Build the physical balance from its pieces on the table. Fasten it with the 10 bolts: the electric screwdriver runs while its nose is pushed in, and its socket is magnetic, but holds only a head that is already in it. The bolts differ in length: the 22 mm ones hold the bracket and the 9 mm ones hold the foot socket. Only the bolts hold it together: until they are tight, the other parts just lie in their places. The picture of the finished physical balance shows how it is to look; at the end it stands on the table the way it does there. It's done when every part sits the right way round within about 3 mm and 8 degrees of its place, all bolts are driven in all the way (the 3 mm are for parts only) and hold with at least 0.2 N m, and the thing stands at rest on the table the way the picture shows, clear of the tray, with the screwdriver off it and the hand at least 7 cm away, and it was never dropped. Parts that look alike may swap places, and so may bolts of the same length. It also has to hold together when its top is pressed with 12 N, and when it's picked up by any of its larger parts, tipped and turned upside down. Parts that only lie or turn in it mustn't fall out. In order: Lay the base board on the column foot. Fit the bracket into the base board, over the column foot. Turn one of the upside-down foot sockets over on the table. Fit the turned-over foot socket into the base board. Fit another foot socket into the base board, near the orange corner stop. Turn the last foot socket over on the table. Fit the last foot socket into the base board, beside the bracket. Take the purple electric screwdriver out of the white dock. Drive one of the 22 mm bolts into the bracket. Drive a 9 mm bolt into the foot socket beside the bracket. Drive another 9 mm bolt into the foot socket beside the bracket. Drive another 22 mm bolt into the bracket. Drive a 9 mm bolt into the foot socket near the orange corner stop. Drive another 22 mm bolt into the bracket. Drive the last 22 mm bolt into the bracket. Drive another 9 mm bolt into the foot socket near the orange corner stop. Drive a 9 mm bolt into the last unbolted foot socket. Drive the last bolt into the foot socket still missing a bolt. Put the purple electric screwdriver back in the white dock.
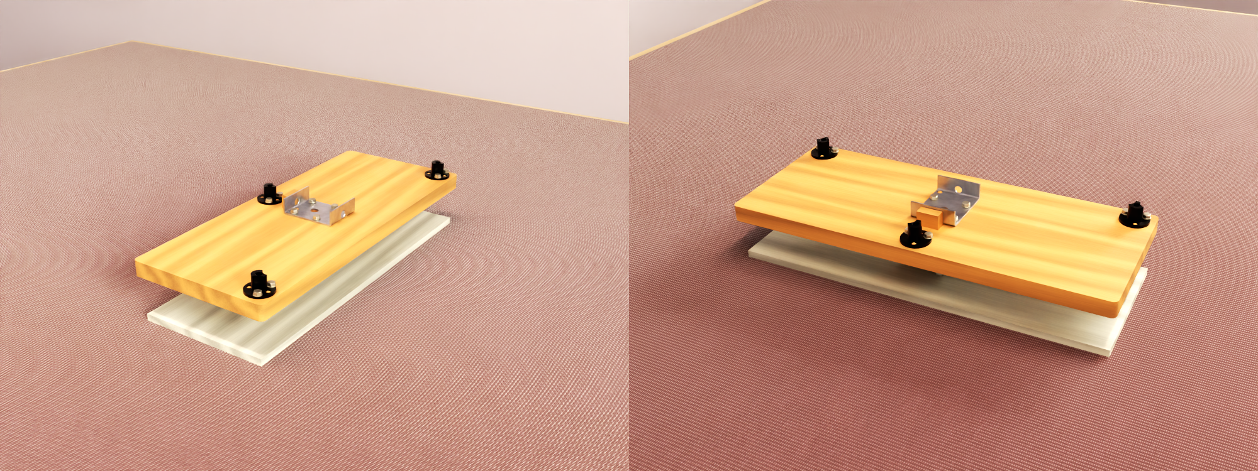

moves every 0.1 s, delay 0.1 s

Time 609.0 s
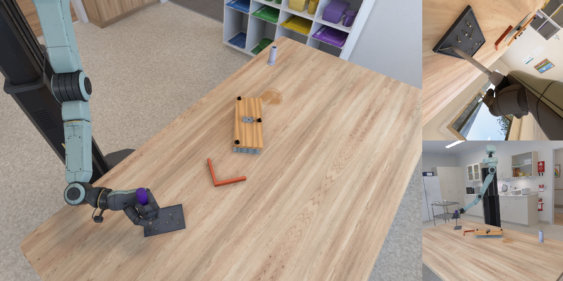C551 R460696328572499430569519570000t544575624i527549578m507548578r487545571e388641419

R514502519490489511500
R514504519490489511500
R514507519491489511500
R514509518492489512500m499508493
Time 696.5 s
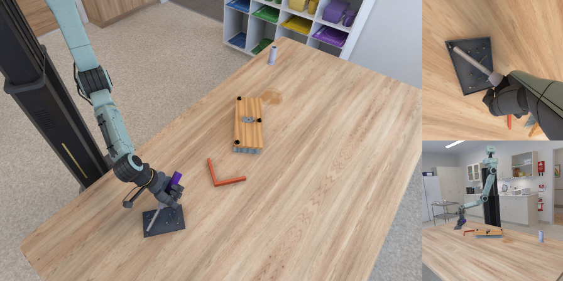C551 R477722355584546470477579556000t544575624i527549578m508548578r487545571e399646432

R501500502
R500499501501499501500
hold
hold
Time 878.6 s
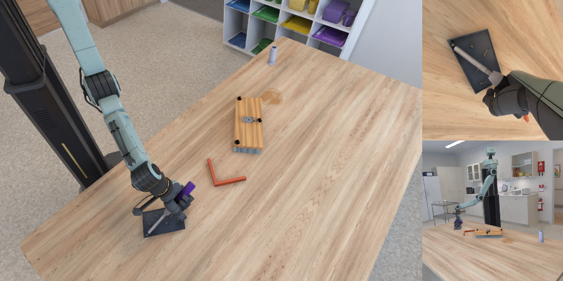C551 R483724346571558460479572566000t544576623i527549577m507548577r487545571e408644422

R489489523490487497500i501507493
R489488522489486496500
R490490521489486496500
R490491519488486497500
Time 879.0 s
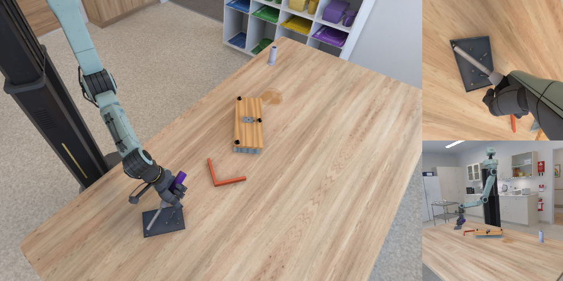C551 R478718356582547467471583548000t544576623i527549577m507548577r487545571e399652436

R489493518488486497500r500502498
R488494517488486497500
R486496516488486498500
R485497515488486498500
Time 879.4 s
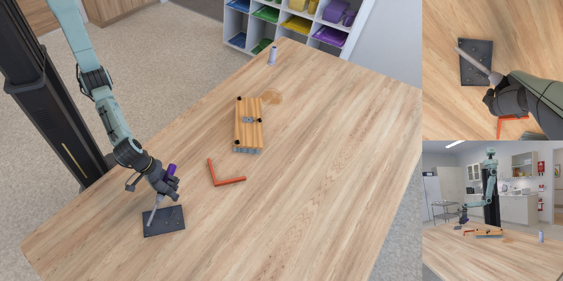C551 R473715364590538478467591525000t544576623i527549577m507548577r487545571e392657448

R485498513488487498500
R485498511488487499500
R484499510488487499500r500501497
R484500509487487499500
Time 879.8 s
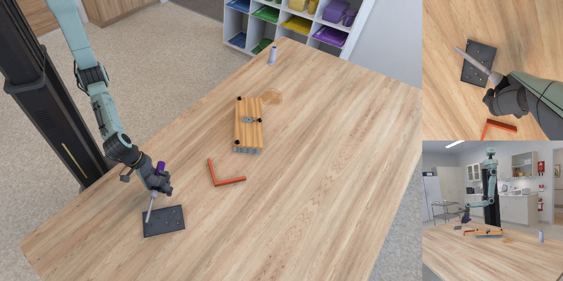C551 R467715369594532491468595500000t544576623i527549577m507548577r487545571e386658456

R484501507487488500500
R485501505487488500500m499507495
R485501503487487500500
R485501501486487500500
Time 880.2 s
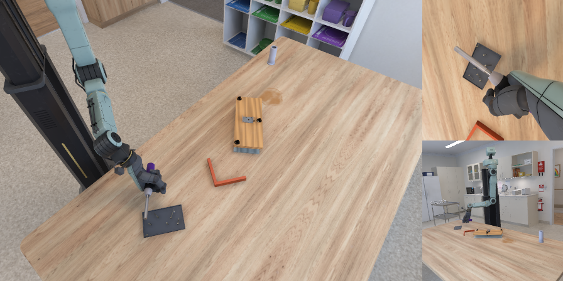C551 R460715372595530503472593475000t544576623i527549577m507548577r487545571e383659462

R485502500486488501500
R485502499486489501500
R485501497486488501500m500507495
R485502495486488502500
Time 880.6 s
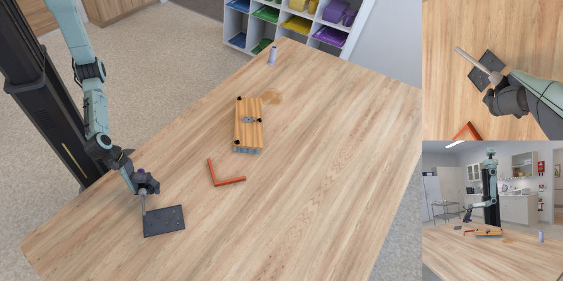C551 R453716372594532514479585451000t544576623i527549577m507548577r487545571e381659464

R486502493486489502500
R486502492486489502500
R487501490485489502500
R488501488485489503500r500502498
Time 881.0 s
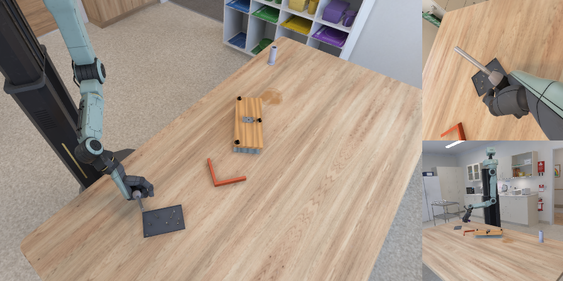C551 R447717369590537523488571431000t544576623i527549577m507548577r487545571e381659462

R489502487485489503500
R489503486485490503500
R489503484485490503500m501507496
R490503483485490504500
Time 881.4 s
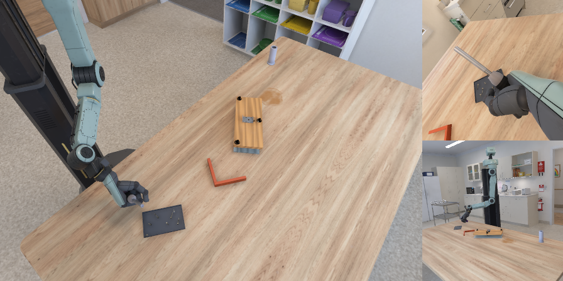C551 R442719362585545528499553415000t544576623i527549577m507548577r487545571e382659457

R490504482485490504500
R490504481485490504500
R491503480484491504500
R492503480484491505500
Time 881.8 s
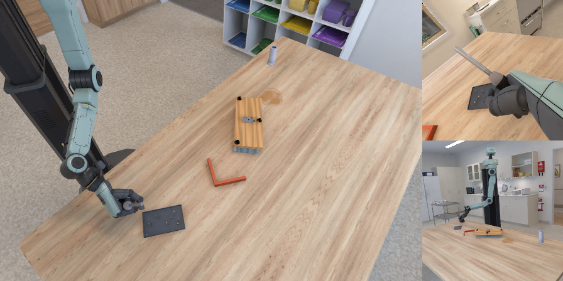C551 R438721354578556528511532406000t544576623i527549577m507548577r487545571e382657449

R492503479484491505500
R492502478484491505500m499507495
R493501478484491505500
R493500478484492506500
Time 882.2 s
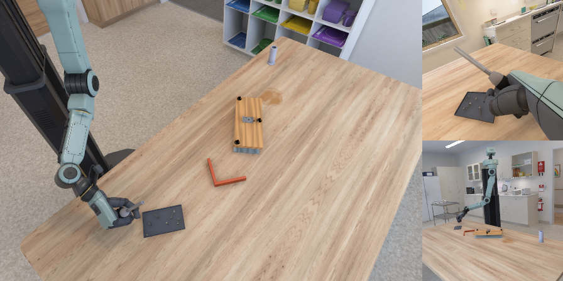C551 R434723344570567524524510403000t544576623i527549577m507548577r487545571e381655439

R493499479484492506500
R493498479484492506500
R494496479484492506500r500502497
R495493479484493506500
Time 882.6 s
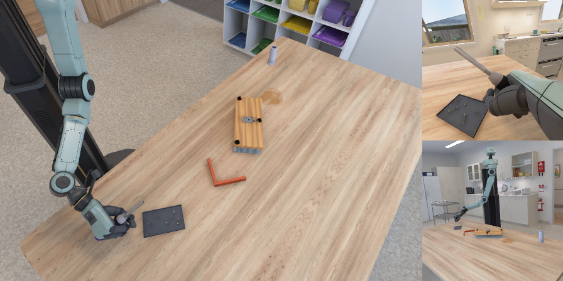C551 R431723334562577515536489407000t544576623i527549577m507548577r487545571e381652431

R496492479484493506500m500507496
R497491481484493506500
R498489481484493507500
R499487482484493507500
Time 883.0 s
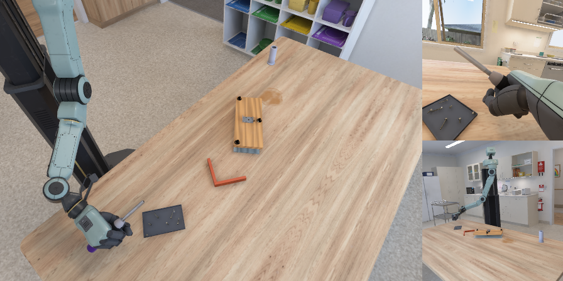C551 R430720324554584501547471417000t544576623i527549577m507548577r487545571e380650426

R499485483484493507500
R500484485484494507500
R501483487484494507500r499501497
R501482487484494507500
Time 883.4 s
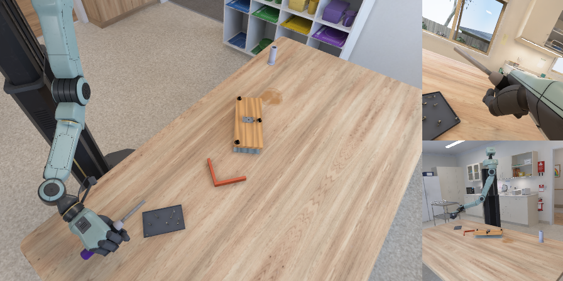C551 R430713316546588485559457432000t544576623i527549577m507548577r487545571e381649424

R501481488485495507500
R501480489485495507500
R502479491484495508500m501507495r500502497
R503478493484495508500
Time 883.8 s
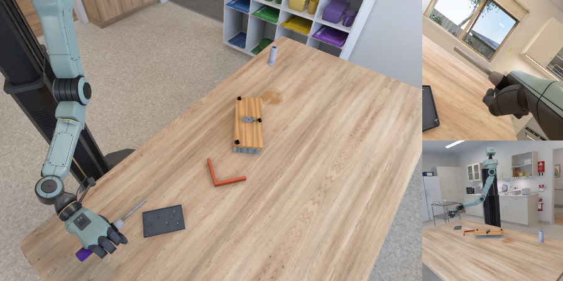C551 R430705311538586466569450448000t544576623i527549577m507548577r486545571e381650425

R504477495484495508500
R504477496484496508500
R505478498485496509500
R505478500485496509500m500507496
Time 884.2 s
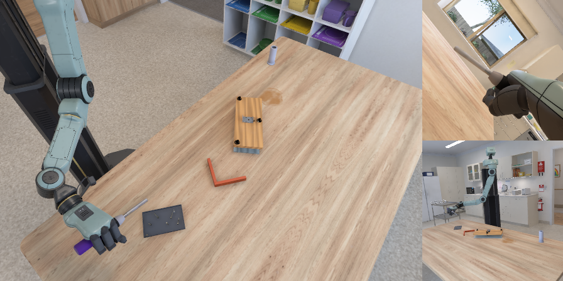C551 R432695308530580448579449466000t544576623i527549577m508548577r486545571e383652429

R506477501485496508500
R506478503485497509500m499507496
R506478504484497509500
R507478505485497509500r500502498
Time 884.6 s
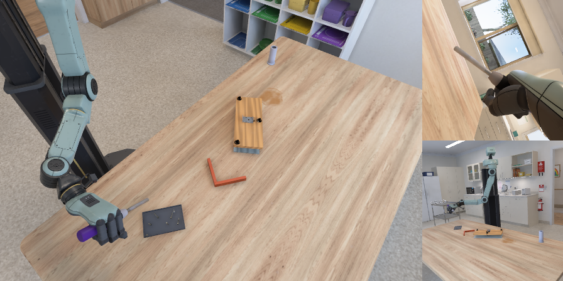C551 R434685308523569431587454482000t544576623i527549577m507548577r486545571e384654435

R509478507485498509500
R509479510485498510500
R509481512485498510500
R510481512485498510500
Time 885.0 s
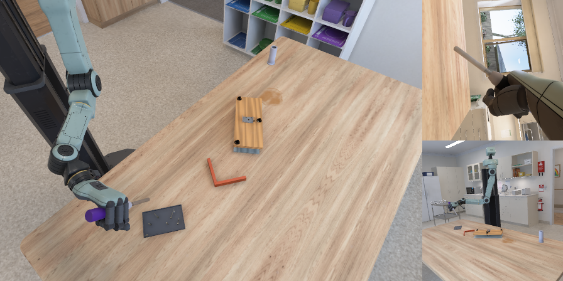C551 R437675311516554417594465495000t544576623i527549577m507548577r486545571e384656442

R510481513485498510500
R510483514485499510500
R511484515486499510500r501502497
R512485517486499510500m500507495
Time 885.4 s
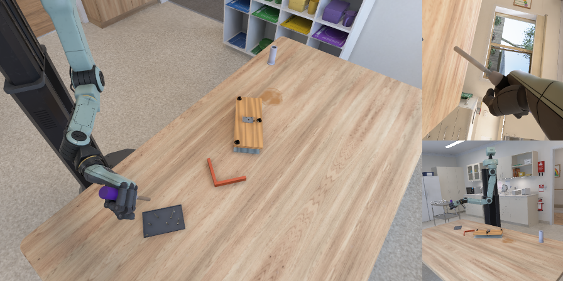C551 R442667317510535407598480504000t544576623i527549577m507548577r487545571e385658450

R513487519486500511500
R513488519486500511500
R513489519485500511500
R514491519486500511500r499502497
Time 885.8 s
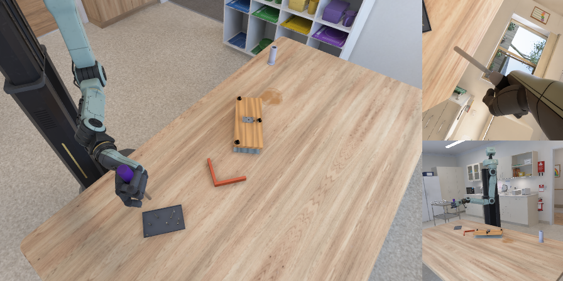C551 R447661325506514401600498506000t544576623i527549577m507548577r487545571e384659459

R510493513491500507500
R504497505
R500499501500500500500
hold
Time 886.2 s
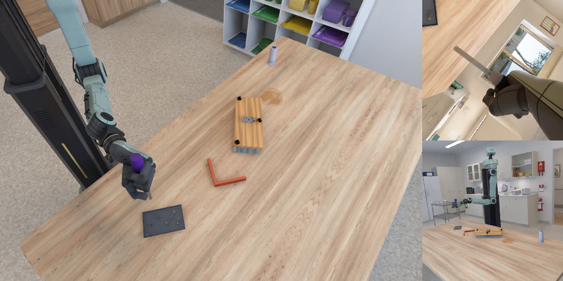C551 R450659328505505400600505505000t544576623i527549577m507548577r487545571e383659462

hold
hold
R500500500
R500504500
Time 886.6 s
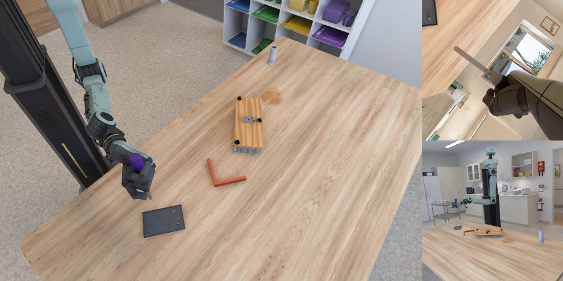C551 R450659328505505400600505506000t544576623i527549577m507548577r487545571e383659462

R499510500e500509500
R499516500e500519500
R500521500e500525499
R500525500e500527499
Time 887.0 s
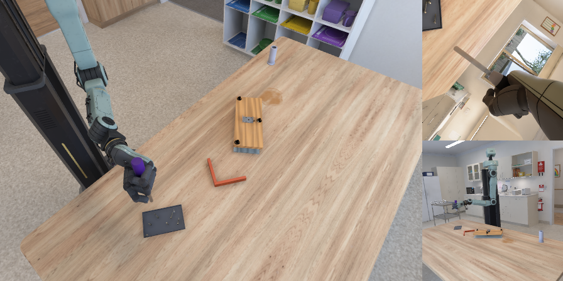C551 R450666328505505400600505506000t544576623i527549577m507548577r487545571e383666462

R500530500e500531500
R500532500e500536500
R500533501e500541499
R499531501m501507496e500544499
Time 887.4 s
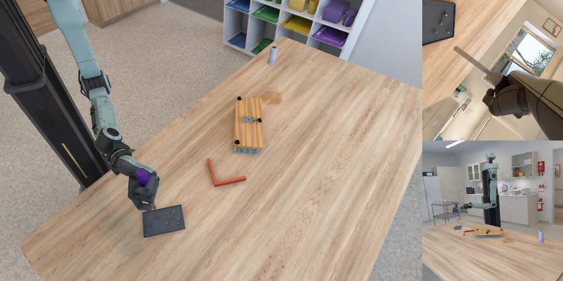C551 R450680328505505400600505505000t544576623i527549577m507548577r487545571e383676462

R499529500e501547498
R500524500e501546498
R500519500r500502498e501544498
R499513500m500507496e501538498
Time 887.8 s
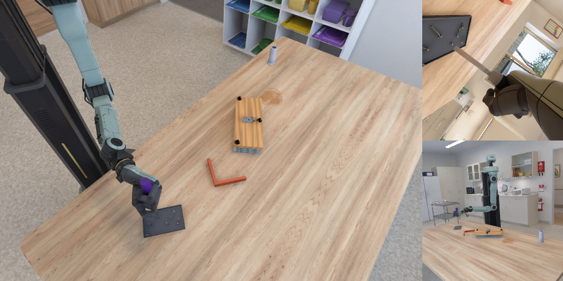C551 R450691328505505400600505505000t544576623i527549577m508548577r487545571e383686462

R499506500e501529498
Rm499507496e501519498
hold
hold
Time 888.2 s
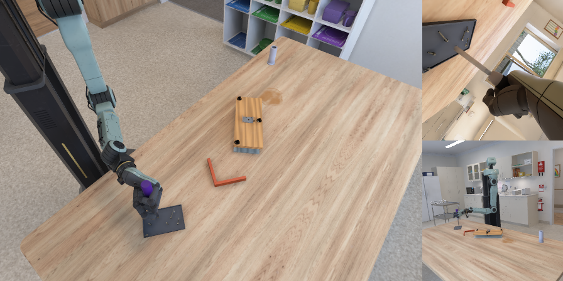C551 R450693328505505400600505506000t544576623i527549577m507548577r487545571e383693462

hold
hold
R500502501
R499508501501499500500
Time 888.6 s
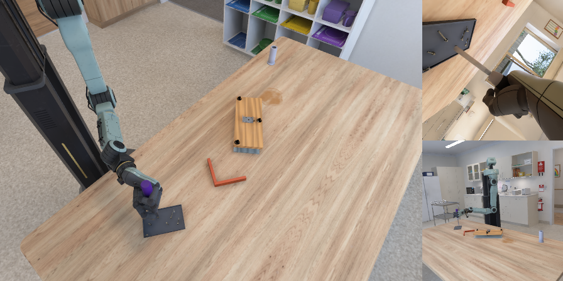C551 R450693328505505400600505506000t544576623i527549577m507548577r487545571e383693462

R498513501m500507495
R498509500
R499503500
Rr500501497
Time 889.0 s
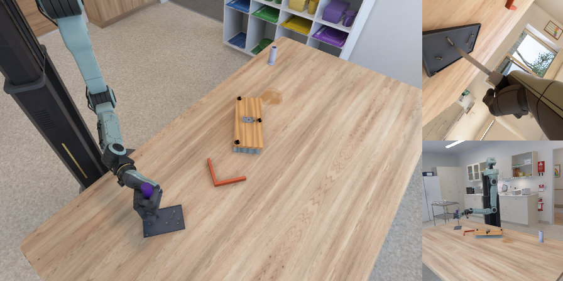C551 R450697328506505400600505506000t544576623i527549577m507548577r487545571e383693462

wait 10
Rr499502498
hold
hold
hold
hold
Rr500502497
Ri501508494
hold
hold
Rr500502497
Ri501507493
hold
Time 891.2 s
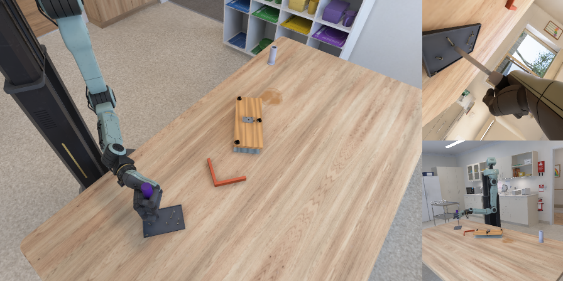C551 R450697328506505400600505506000t544576623i527549578m507548577r487545571e383693462

hold
Rm500508496
hold
hold
hold
hold
hold
Rm500507495r500502497
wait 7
Ri500507493
hold
R500501501
R500503502501500501500
R500505501
R500505499501499500500
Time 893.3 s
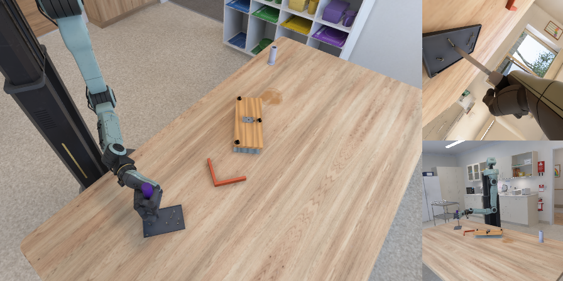C551 R450698329506506400600506506000t544576623i527549578m507548577r487545571e383693463

R497504498501495500500
R494503499501491500500
R493502500500489500500
R492502501500489500500
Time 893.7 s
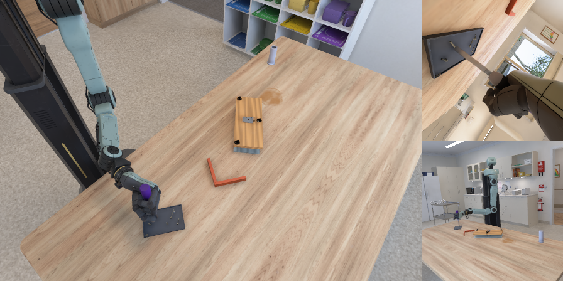C551 R449698329515507401599505515000t544576623i527549578m507548577r487545571e383693461

R492502502500490500500
R492501502499491500500
R494499502499493501500i501507492
R496497502
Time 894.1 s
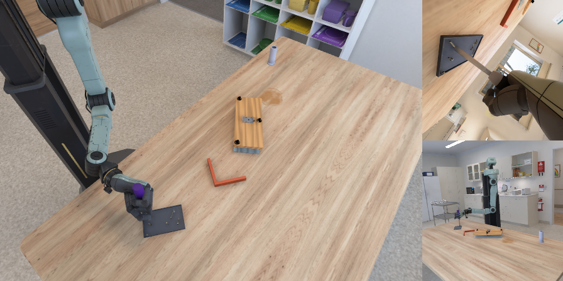C551 R446698329529506405595505529000t544576623i527549578m507548577r487545571e382693459

R499496501500499501500
R504496499502500503500r500502498
R510500495505501508500
R515504491508502512500
